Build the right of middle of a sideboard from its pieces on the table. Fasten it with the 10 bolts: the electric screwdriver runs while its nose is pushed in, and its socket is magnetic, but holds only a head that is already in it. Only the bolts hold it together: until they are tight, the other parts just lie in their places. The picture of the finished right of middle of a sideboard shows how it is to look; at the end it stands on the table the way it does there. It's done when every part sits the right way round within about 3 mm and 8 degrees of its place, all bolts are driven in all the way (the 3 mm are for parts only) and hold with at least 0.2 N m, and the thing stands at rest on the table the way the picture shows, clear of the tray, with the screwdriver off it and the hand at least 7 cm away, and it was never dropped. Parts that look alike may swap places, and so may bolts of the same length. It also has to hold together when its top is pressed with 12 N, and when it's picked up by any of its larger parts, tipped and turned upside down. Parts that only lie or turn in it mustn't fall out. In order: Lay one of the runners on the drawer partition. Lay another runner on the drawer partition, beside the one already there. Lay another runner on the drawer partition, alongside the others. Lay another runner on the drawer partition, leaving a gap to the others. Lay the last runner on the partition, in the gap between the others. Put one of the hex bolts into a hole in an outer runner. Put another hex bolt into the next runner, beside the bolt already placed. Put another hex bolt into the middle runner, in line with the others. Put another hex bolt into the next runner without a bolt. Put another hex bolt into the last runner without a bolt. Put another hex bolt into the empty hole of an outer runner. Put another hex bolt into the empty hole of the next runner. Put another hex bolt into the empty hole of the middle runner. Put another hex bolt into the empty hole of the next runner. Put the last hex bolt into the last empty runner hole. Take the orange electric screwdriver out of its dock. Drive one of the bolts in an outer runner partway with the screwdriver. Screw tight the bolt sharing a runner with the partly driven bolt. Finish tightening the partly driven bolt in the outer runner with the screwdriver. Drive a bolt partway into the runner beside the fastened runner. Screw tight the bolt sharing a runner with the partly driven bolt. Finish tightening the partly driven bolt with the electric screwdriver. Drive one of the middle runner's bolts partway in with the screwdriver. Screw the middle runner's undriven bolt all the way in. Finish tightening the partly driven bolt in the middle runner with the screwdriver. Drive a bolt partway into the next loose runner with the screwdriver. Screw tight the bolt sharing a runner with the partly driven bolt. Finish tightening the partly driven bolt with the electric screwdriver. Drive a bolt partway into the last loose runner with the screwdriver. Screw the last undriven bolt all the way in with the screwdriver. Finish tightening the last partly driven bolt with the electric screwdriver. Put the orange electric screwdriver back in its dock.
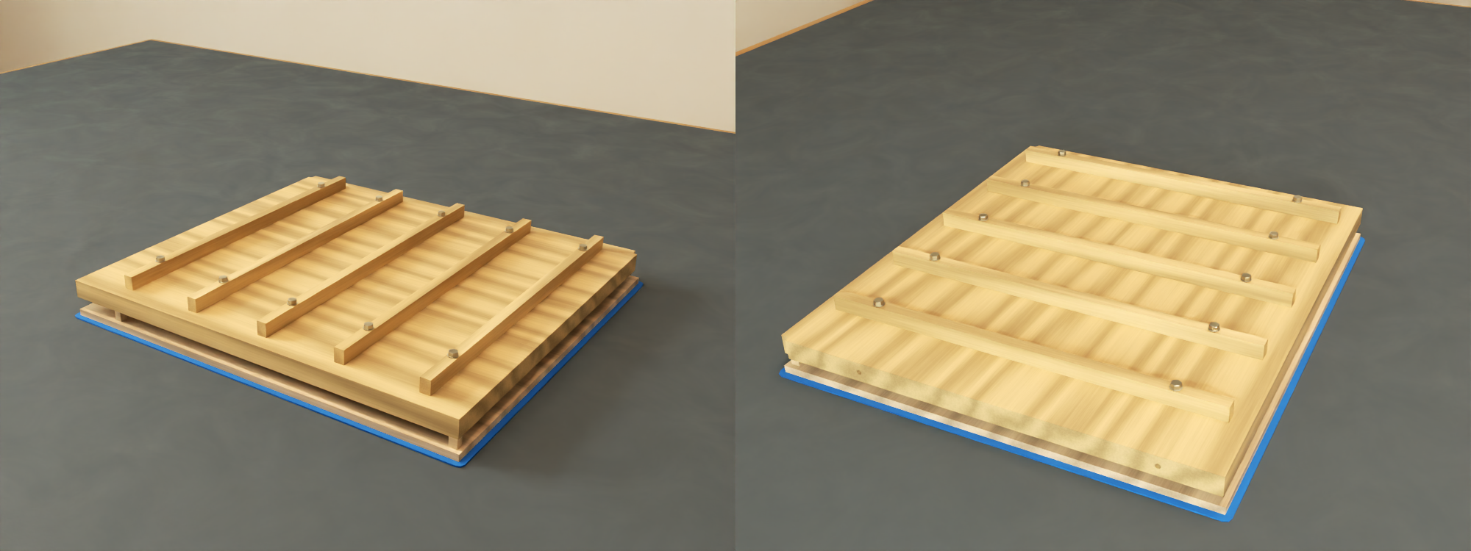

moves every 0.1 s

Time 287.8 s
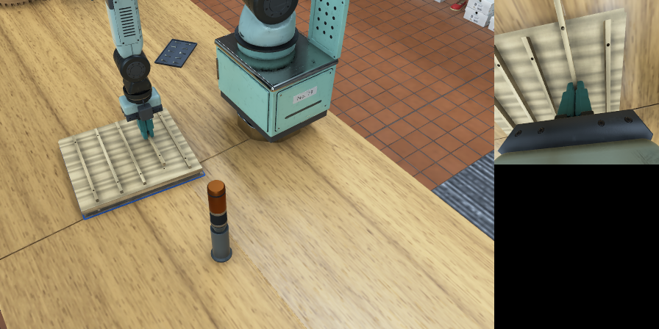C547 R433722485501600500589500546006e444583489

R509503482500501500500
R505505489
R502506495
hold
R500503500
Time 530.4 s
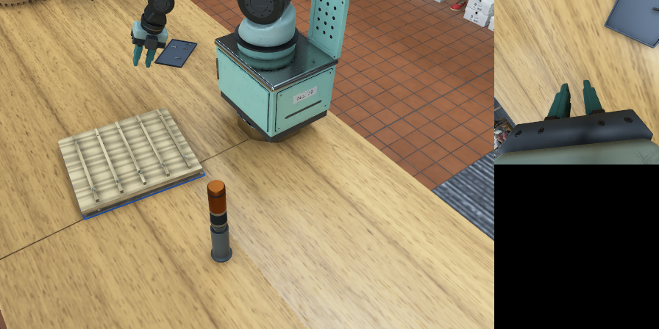C547 R419714560461592500587537533027e446579547

R516506546515480510500
R516506546516482509500
R515506544518483509500
R515506542520484509500e490530521
R514507540521485509500
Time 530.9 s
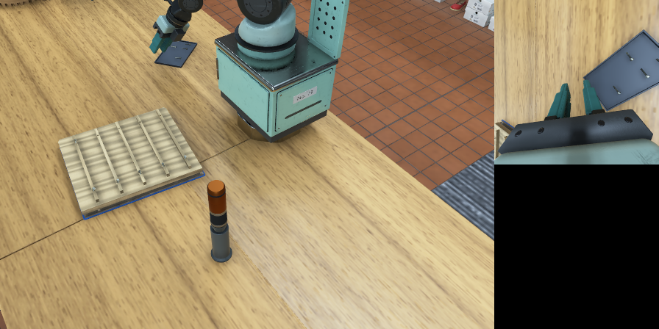C547 R428717584444582511562532571027e441593556

R512507539521487508500
R512507538522488508500
R511507534521490507500
R510505530518492506500
R508504523514494505500
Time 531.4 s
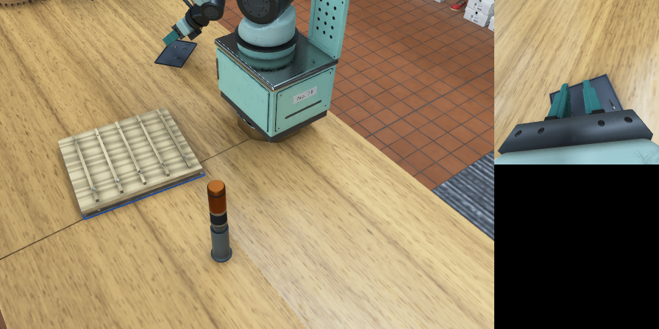C547 R434720603431567527542508590027e438612567

R505506515510496503500
R503508509506498502500e495521500
R501506504
R499504501e494509494
hold
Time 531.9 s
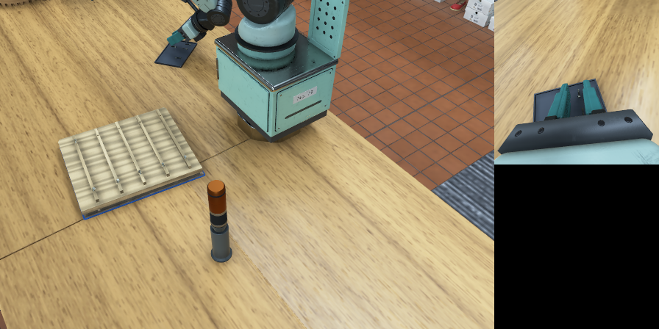C547 R436723608427562530538500592027e436621568

hold
hold
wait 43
R500501500500500500483
R501503500
R501505500
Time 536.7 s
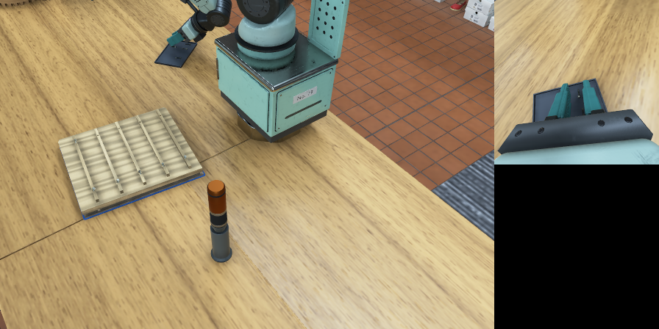C547 R436724608428562530539500592019e436622568

R500505500
R500505500
R500505500
R500505500500501500500
R500504500
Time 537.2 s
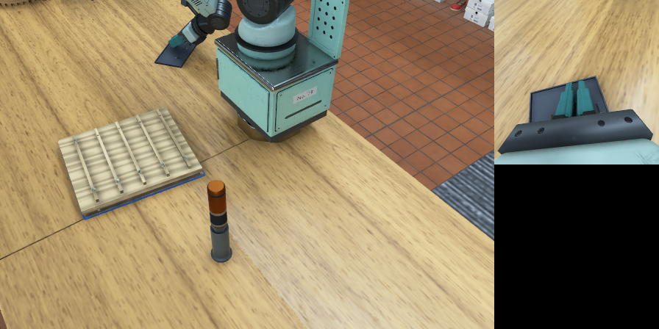C547 R435727608428562531539500592010e436625568

R500504500
R500504500e496507496
R500503500
hold
hold
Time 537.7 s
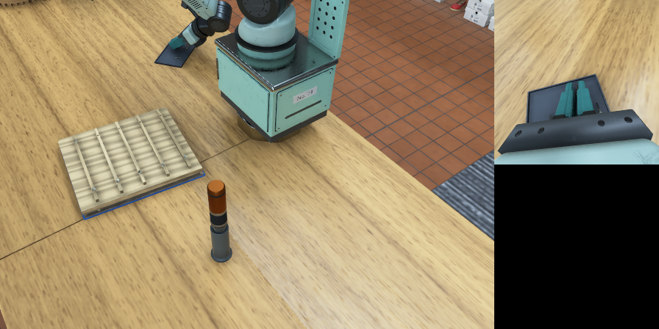C547 R436728608428562531539500592010e435627567

R499500500500500500490
hold
hold
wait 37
R500499500
R500491497499501500500
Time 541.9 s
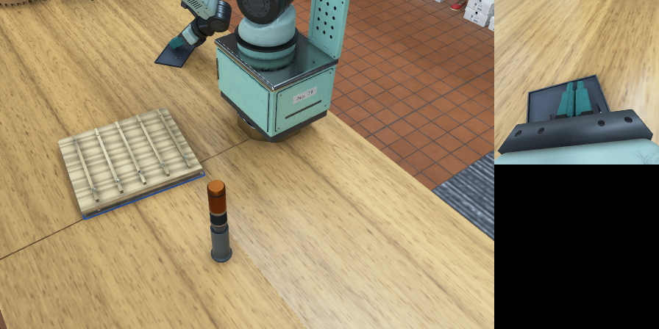C547 R435728607428562531540500592006e435627567

R498483492496502500500
R495481481490506501500
R491483470484509502500
R488484462480512502500
R486485459478513502500
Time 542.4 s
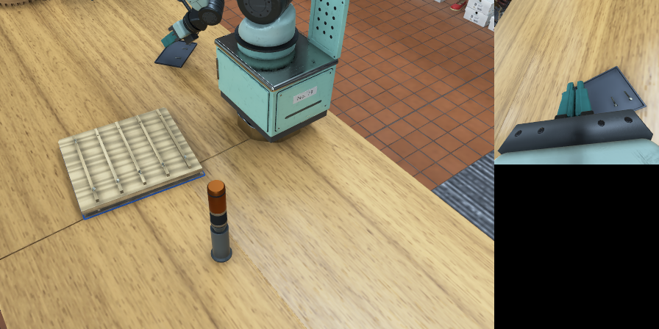C547 R431718593430567526553524581006e435611561

R484487458478513501500
R482488458478513501500
R480489459478514500500
R478490459479515500500e510468483
R478492460479515499500
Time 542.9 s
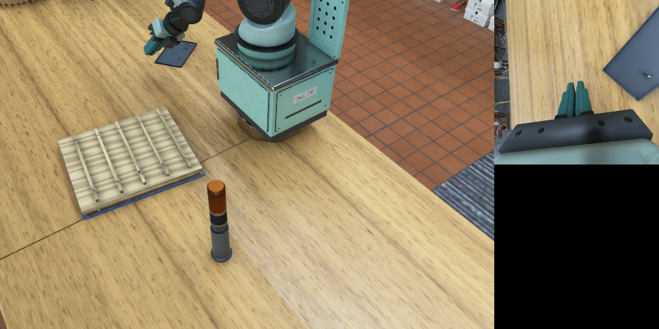C547 R420712571435574515570552549006e438593550

R479493459478516499500
R480493460479516499500
R482494461480515498500
R484494458480516498500
R488496456480516497500
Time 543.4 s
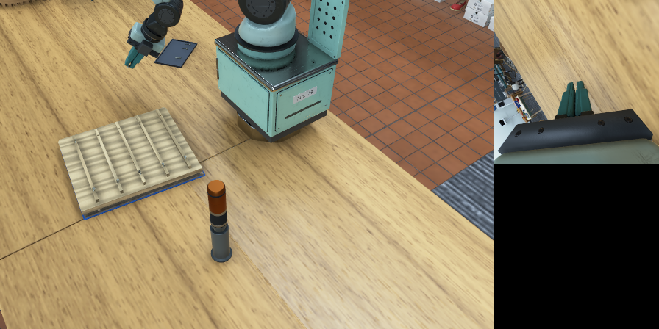C547 R410709549440580504580560503006e443582542

R491498455480516497500
R492499455480517496500e503495495
R495500453480517496500
R497500453481517496500
R497501453481517495500
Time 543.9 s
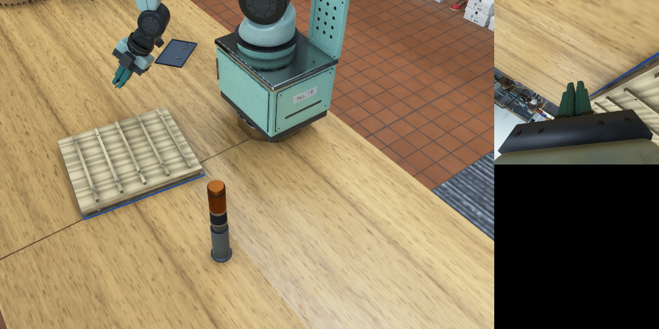C547 R407709524445583493577547457006e443579537

R495502454482517494500
R493504453481517493500
R492506454482517493500
R492507457483517493500e490513498
R492507460484516493500
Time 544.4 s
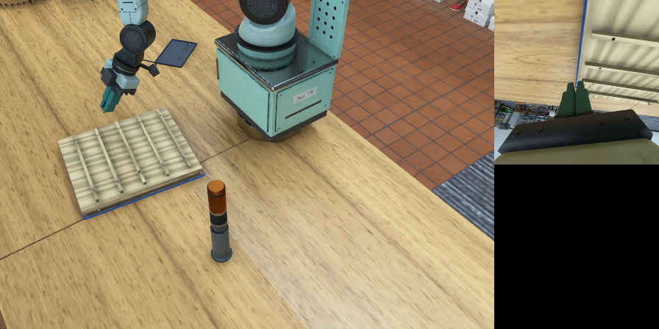C547 R403712499451586482561518423006e439583533

R492506466486514494500
R493507472489511495500
R495509482493508497500
R498511490496504498500
R499509496
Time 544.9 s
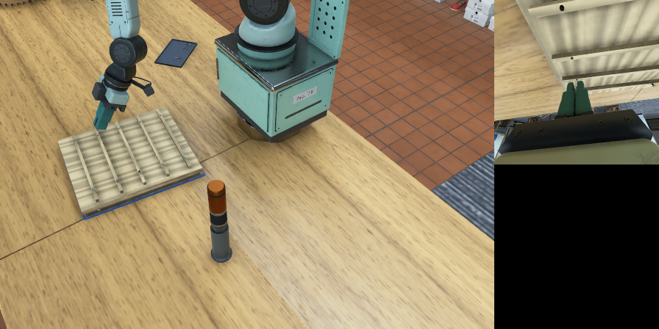C547 R401717488454586476549502413006e434590532

R499505499
R500502500
hold
hold
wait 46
R500502500
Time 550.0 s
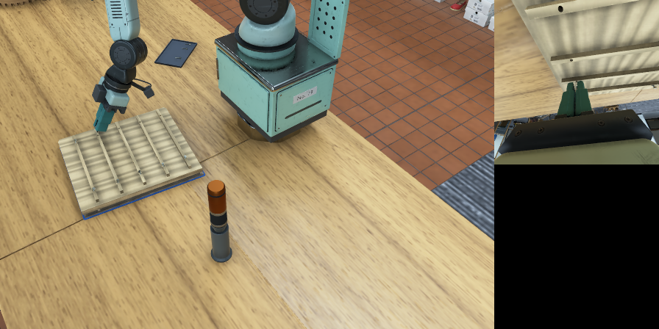C547 R400718488454586476549502413006e433592532

R500504500
R500506500
R499505500
R500505500
R500504499
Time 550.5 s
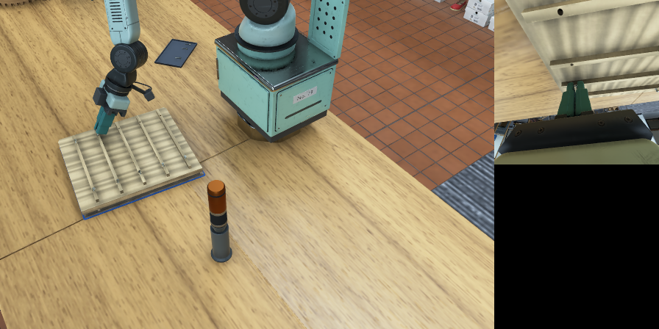C547 R400720488454586476549502413006e432594533

R500504499
R500504500
R500504501
R500504501
R500503500
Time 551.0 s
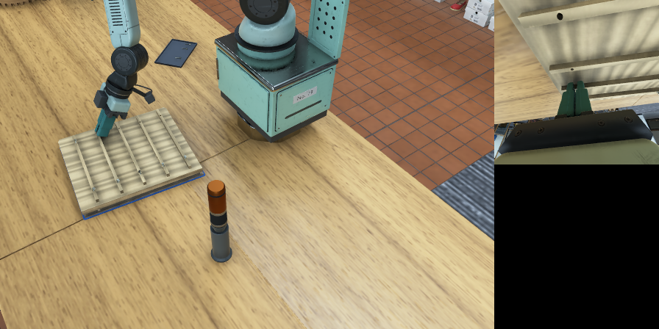C547 R400722488454586476549502413006e431596533

R500503500
R500502500
R500502500
hold
hold
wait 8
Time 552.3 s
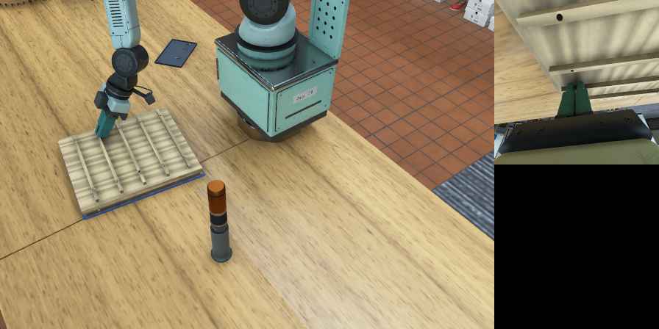C547 R400723488454585476549502413006e431597533

hold
hold
hold
hold
hold
hold
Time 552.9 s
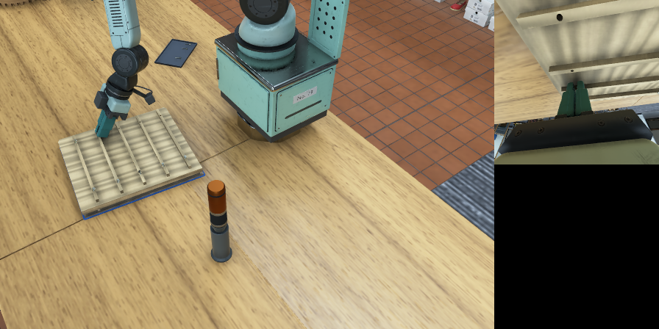C547 R400723488454585476549502413006e431597533

hold
hold
hold
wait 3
R500502500500500500515
R500502500500500500510
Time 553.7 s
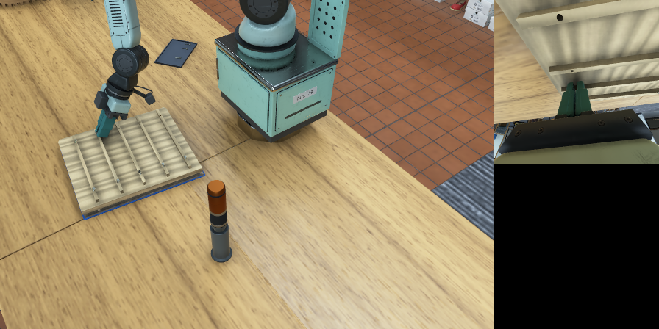C547 R400723488453585476549502413006e431597533

hold
hold
hold
hold
hold
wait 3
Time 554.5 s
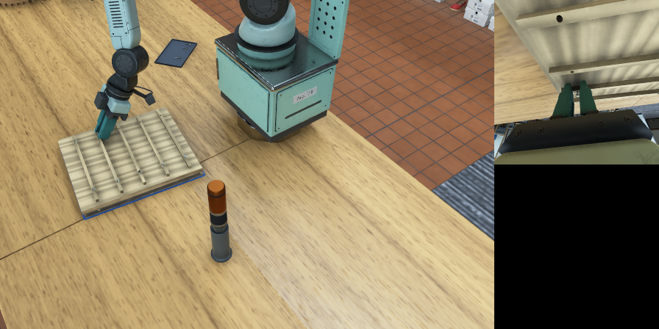C547 R400723488454585476549502413016e430598533

hold
hold
hold
hold
hold
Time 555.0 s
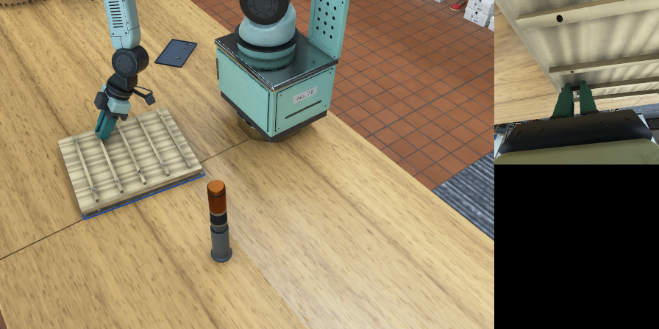C547 R400723488454585476549502413016e430598533

hold
hold
hold
hold
hold
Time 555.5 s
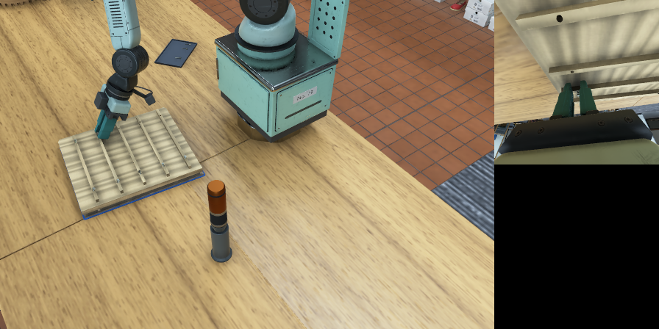C547 R400723488454585476549502413016e430598533

hold
hold
hold
hold
hold
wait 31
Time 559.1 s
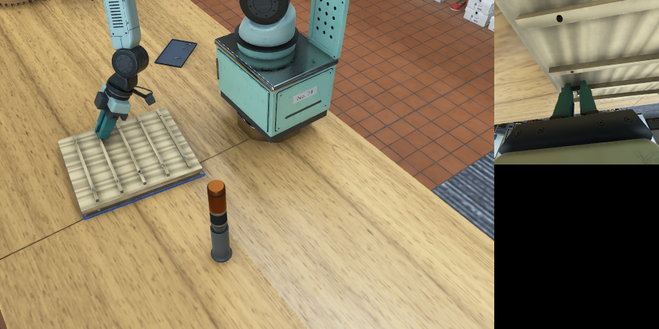C547 R400723488454585476549502413016e430598533

hold
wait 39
R501498501
R501490503501499500500
R502482508503497501500
R507484519508492504500e512480502
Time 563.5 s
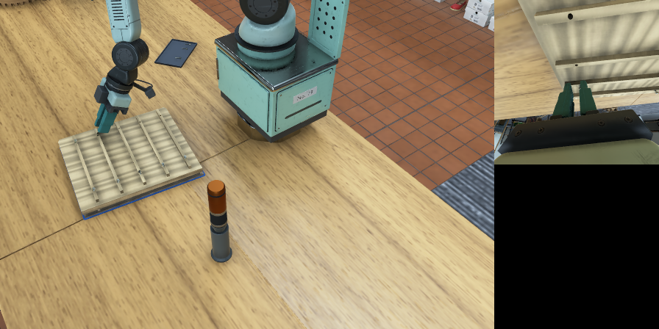C547 R401718491453585477552506415016e433593533

R511488531513486507511
R513491539515483507500
R513492543517482507500
R512494543518483507500
R509495544518482507500
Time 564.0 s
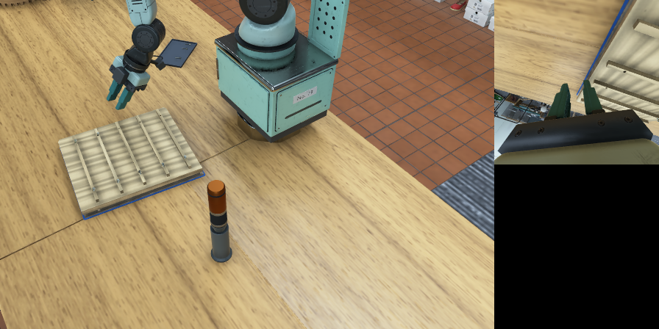C547 R408714513448584488573537442027e438585535

R506496546518482507500e506495511
R504497548518483506500
R503497549519483505500
R503497549519483505500
R505498548519483505500
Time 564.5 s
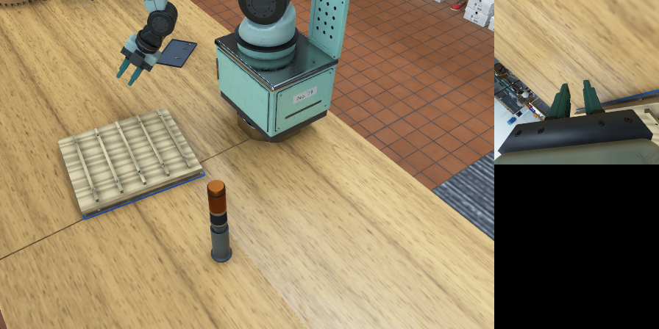C547 R410712539442581498580558485027e441583540

R508500548520483504500
R512501546520484503500e498508513
R515501546520484503500
R518502544520484503500
R520502542520484502500
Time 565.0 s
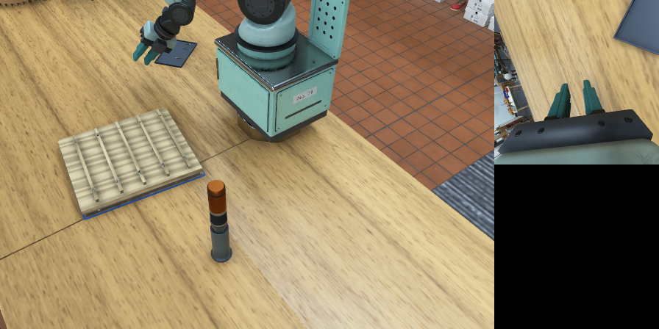C547 R418713563436577508575559532027e440588548

R524503541521485502500
R526505542522485502500
R527506540521485501500e495527523
R527507540521485500500
R526508538522486500500
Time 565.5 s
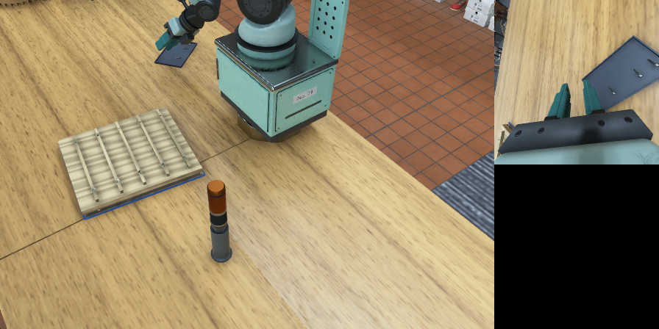C547 R433715585431570518559538571027e437601558

R525509536522486500500
R522509532521487499500
R521509530521488499500e501533520
R518508526518490499500
R515508521514492499500
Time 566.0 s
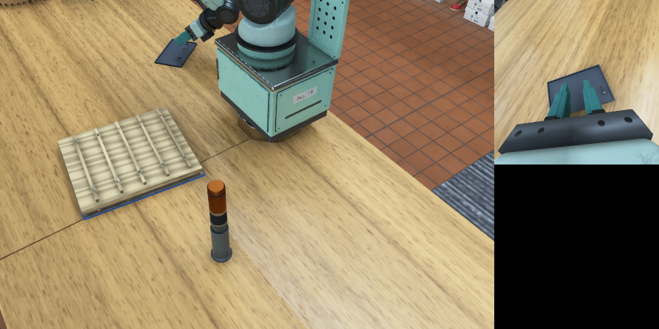C547 R444720601428564527540507591027e437619568

R511508515510494499500
R505508509506497500500
R502507504
R500505501
R500502500500500499500
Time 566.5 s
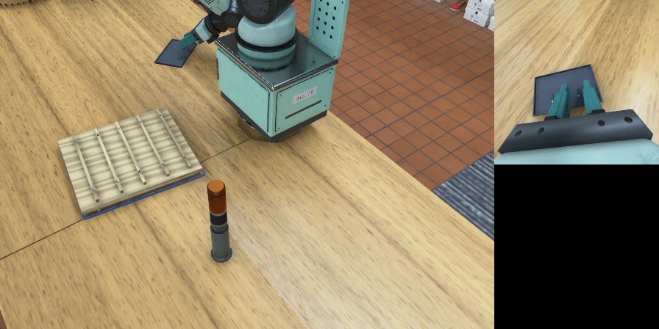C547 R446723604427562529536500593027e438626572

hold
R500500500500500500500
hold
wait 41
R500500500500500500483
R500501500
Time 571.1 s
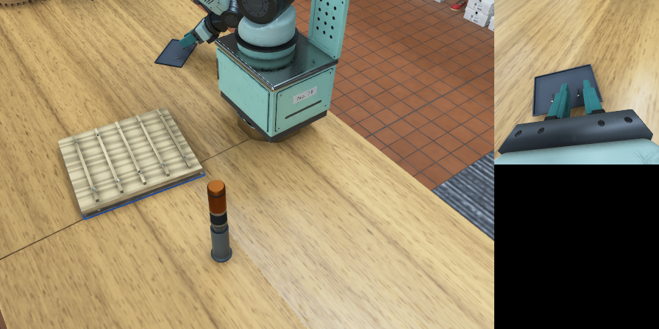C547 R446723604427562529536500593027e438626571

R499503500
R499505500
R500505500
R500505500
R500504500
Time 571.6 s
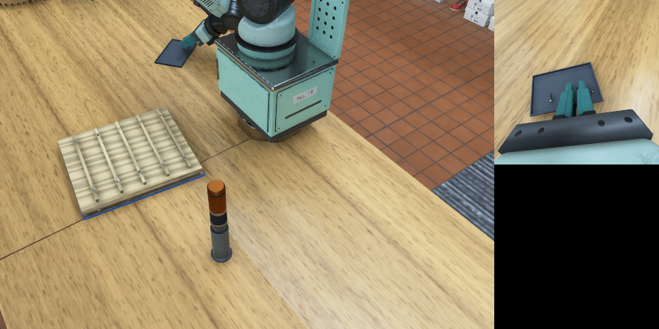C547 R446726604427562529536500593010e437628572

R500505500
R500505500
R499505500
R499504501
hold
